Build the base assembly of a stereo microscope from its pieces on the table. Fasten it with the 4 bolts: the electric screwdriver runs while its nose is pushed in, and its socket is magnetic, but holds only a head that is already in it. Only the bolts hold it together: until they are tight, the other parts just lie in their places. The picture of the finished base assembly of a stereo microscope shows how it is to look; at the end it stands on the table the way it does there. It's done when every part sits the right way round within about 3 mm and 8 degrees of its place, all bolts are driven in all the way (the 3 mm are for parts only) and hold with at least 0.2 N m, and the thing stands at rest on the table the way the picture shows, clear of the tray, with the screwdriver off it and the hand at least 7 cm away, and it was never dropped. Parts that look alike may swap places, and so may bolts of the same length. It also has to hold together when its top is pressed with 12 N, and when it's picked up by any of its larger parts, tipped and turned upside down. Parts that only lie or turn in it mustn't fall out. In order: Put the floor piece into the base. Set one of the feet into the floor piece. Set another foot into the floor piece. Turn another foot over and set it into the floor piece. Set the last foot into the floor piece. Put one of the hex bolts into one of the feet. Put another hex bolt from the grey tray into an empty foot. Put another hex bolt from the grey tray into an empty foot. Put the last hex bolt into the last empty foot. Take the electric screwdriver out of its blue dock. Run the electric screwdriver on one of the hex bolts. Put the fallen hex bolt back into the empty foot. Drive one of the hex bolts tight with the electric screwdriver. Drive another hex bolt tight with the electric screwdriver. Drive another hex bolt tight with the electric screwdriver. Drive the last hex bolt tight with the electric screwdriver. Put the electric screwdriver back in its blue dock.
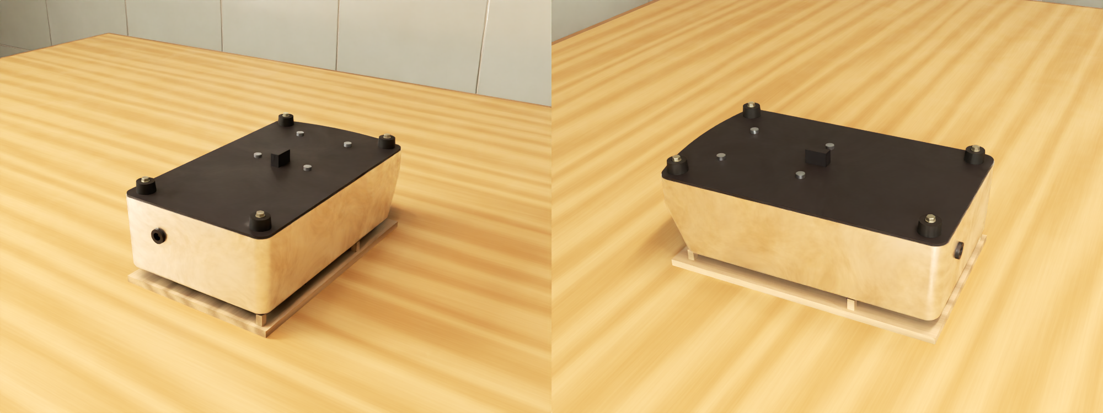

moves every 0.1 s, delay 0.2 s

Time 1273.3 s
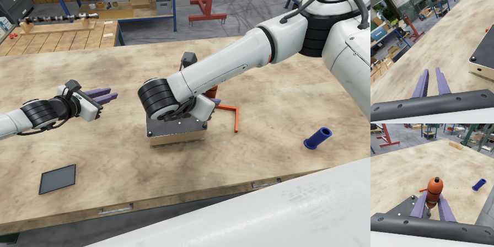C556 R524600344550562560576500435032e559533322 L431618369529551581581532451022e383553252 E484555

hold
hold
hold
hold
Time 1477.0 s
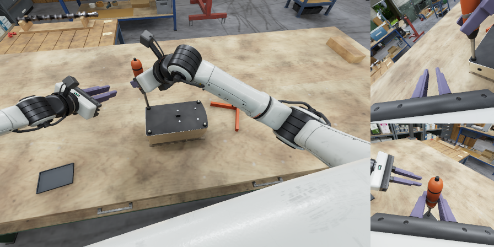C555 R458594363440561551565501576032e565579305 L428611370529551581581532450022e380546253 E484555

hold
hold
hold
hold
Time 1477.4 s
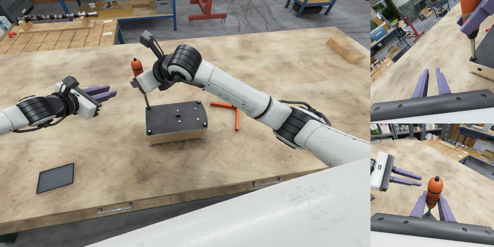C555 R458594363440561551565501576032e565579305 L428611370529551581581532450022e380546253 E484555

hold
hold
hold
hold
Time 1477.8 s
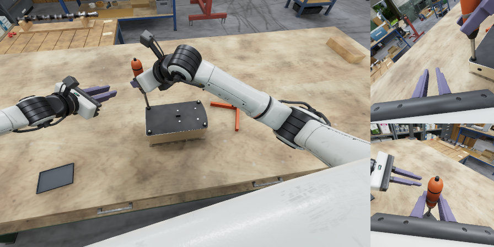C555 R458594363440561551565501576032e565579305 L428611370529551581581532450022e380546253 E484555

hold
hold
hold
hold
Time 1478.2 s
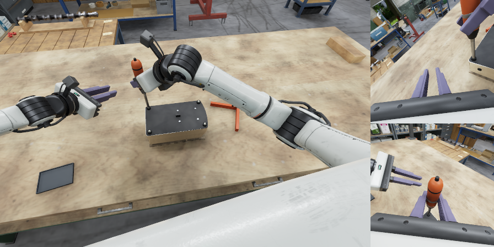C555 R458594363440561551565501576032e565579305 L428611370529551581581532450022e380546253 E484555

hold
hold
hold
hold
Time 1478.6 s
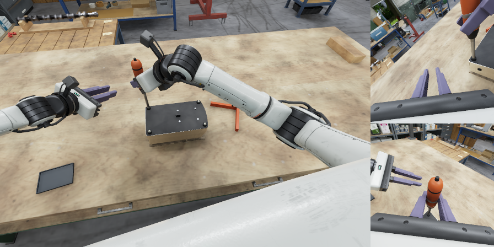C555 R458594363440561551565501576032e565579305 L428611370529551581581532450022e380546253 E484555

hold
hold
hold
hold
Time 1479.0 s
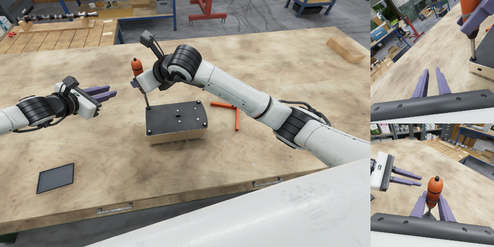C555 R458594363440561551565501576032e565579305 L428611370529551581581532450022e380546253 E484555

hold
hold
hold
hold
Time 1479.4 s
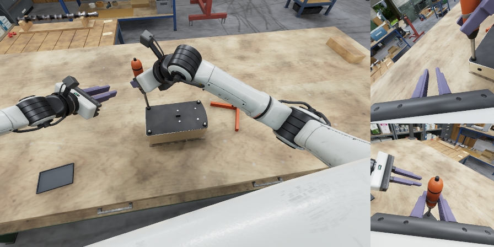C555 R458594363440561551565501576032e565579305 L428611370529551581581532450022e380546253 E484555

hold
hold
hold
hold
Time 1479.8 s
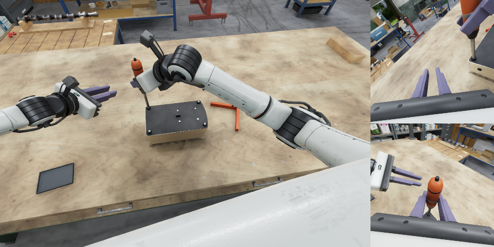C555 R458594363440561551565501576032e565579305 L428611370529551581581532450022e380546253 E484555

hold
hold
hold
hold
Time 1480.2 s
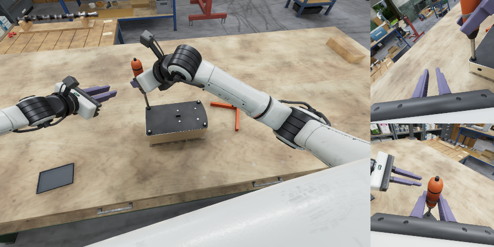C555 R458594363440561551565501576032e565579305 L428611370529551581581532450022e380546253 E484555

hold
hold
hold
hold
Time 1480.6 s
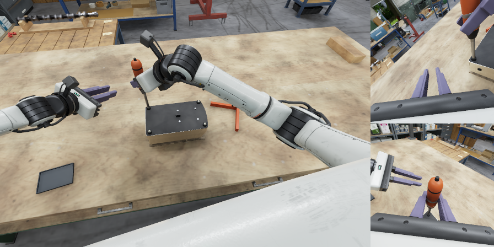C555 R458594363440561551565501576032e565579305 L428611370529551581581532450022e380546253 E484555

hold
hold
hold
hold
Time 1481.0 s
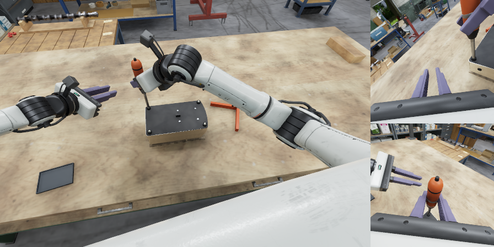C555 R458594363440561551565501576032e565579305 L428611370529551581581532450022e380546253 E484555

hold
hold
R500502500
R500504500
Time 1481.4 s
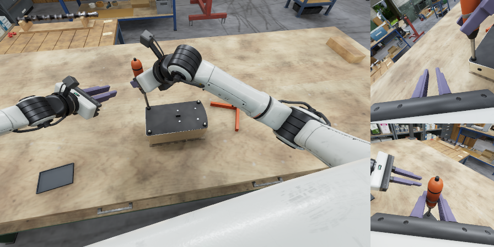C555 R458594363440561551565501576032e565579305 L428611370529551581581532450022e380546253 E484555

R500505500
R500505500
R500506500
R500506500
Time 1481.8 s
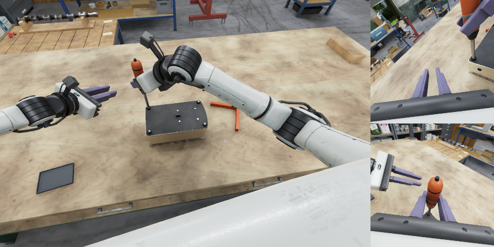C555 R458594363439561551565501576032e565579305 L428611370529551581581532451022e380546253 E484555

R500506500
hold
R500506500
hold
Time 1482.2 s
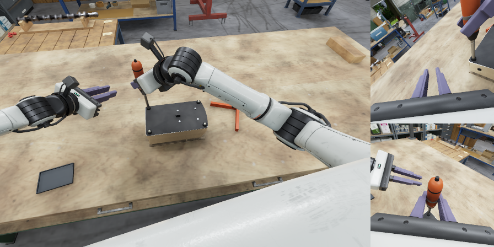C555 R458595363439561551564500577032e565580305 L428611370529551581581532451022e380546253 E484555

R500506501
R500506500
R500507500
hold
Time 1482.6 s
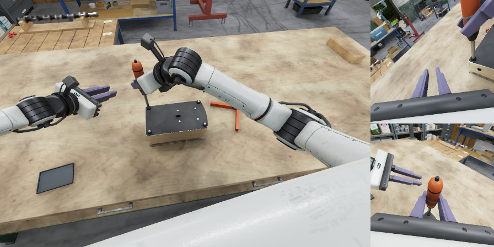C555 R458595363439561551565500576032e566580305 L428611370529551581581532451022e380546253 E484555

hold
hold
hold
hold
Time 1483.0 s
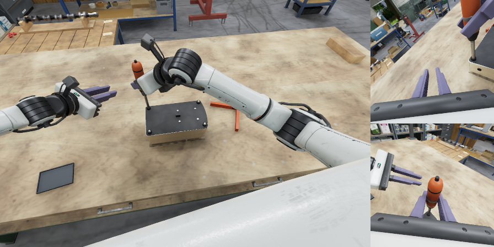C555 R458595363439561551565500576032e566580305 L428611370529551581581532451022e380546253 E484555

Re498505496
hold
R500507501
hold
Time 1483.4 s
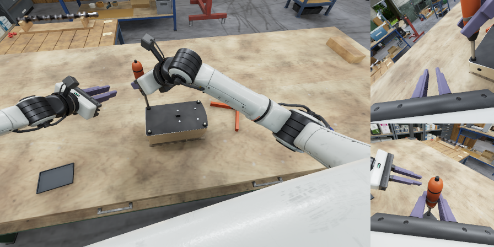C555 R458595363439561551565500576032e565581304 L428611370529551581581532451022e380546253 E484555

hold
hold
hold
hold
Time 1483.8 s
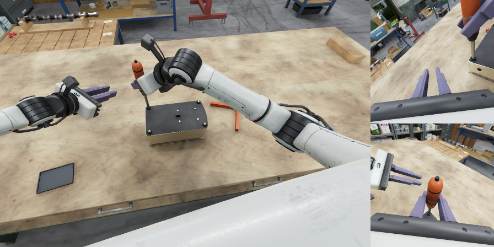C555 R458595363439561551565501576032e565581304 L428611370529551581581532451022e380546253 E484555

hold
hold
hold
hold
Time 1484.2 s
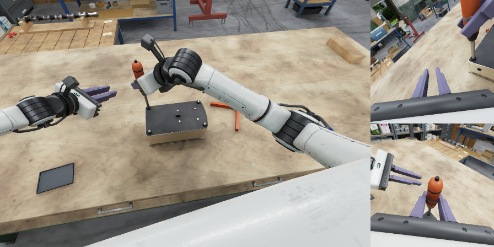C555 R458595363439561551565501576032e565581304 L428611370529551581581532451022e380546253 E484555

hold
hold
hold
hold
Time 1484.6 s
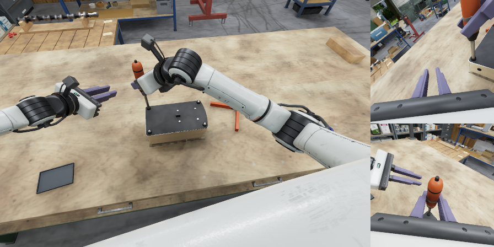C555 R458595363439561551565501576032e565581304 L428611370529551581581532451022e380546253 E484555

hold
hold
hold
hold
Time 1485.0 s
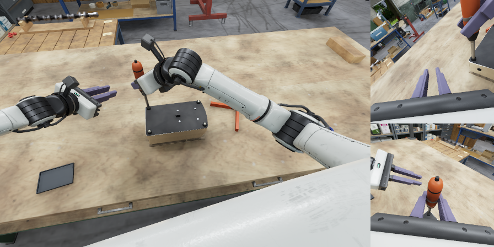C555 R458595363439561551565501576032e565581304 L428611370529551581581532451022e380546253 E484555

hold
hold
hold
hold
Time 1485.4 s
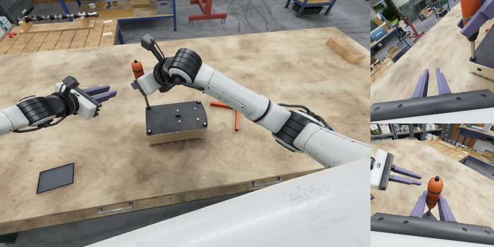C555 R458595363439561551565501576032e565581304 L428611370529551581581532451022e380546253 E484555

hold
hold
hold
hold
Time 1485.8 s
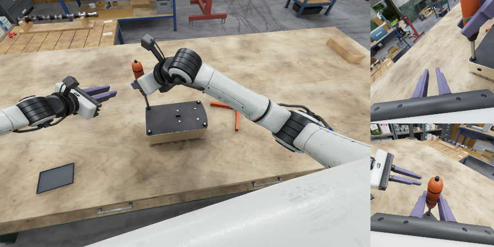C555 R458595363439561551565501576032e565581304 L428611370529551581581532451022e380546253 E484555

hold
hold
hold
hold
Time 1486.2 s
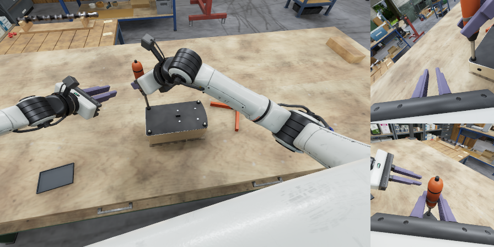C555 R458595363439561551565501576032e565581304 L428611370529551581581532451022e380546253 E484555

hold
hold
hold
hold
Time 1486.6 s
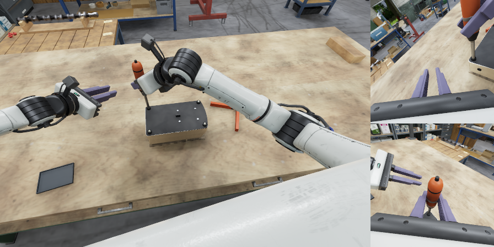C555 R458595363439561551565501576032e565581304 L428611370529551581581532451022e380546253 E484555

hold
hold
hold
hold
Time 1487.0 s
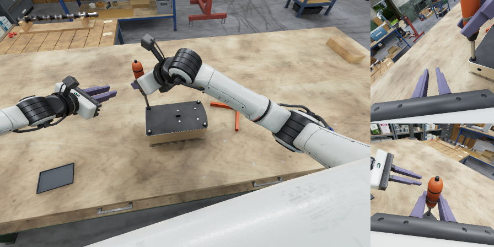C555 R458595363439561551565501576032e565581304 L428611370529551581581532451022e380546253 E484555

hold
hold
hold
hold
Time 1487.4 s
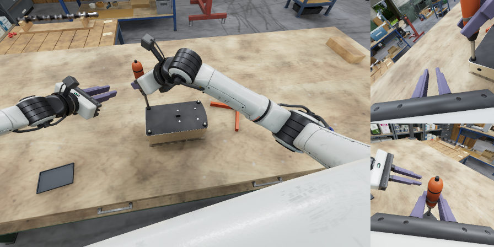C555 R458595363439561551565501576032e565581304 L428611370529551581581532451022e380546253 E484555

hold
hold
hold
hold
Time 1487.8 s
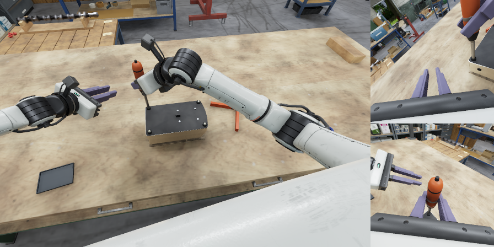C555 R458595363439561551565501576032e565581304 L428611370529551581581532451022e380546253 E484555

hold
hold
hold
hold
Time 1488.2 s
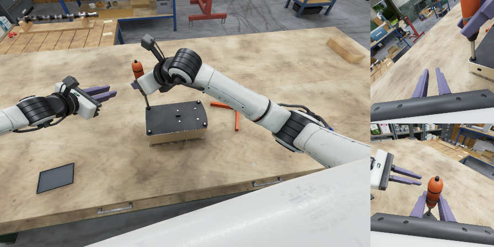C555 R458595363439561551565501576032e565581304 L428611370529551581581532451022e380546253 E484555

hold
hold
hold
hold
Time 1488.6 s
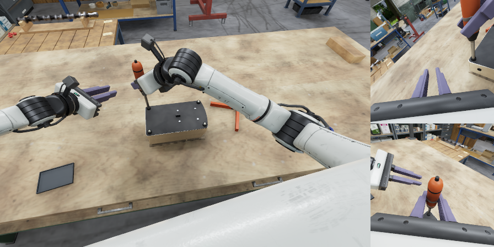C555 R458595363439561551565501576032e565581304 L428611370529551581581532451022e380546253 E484555

hold
hold
hold
hold
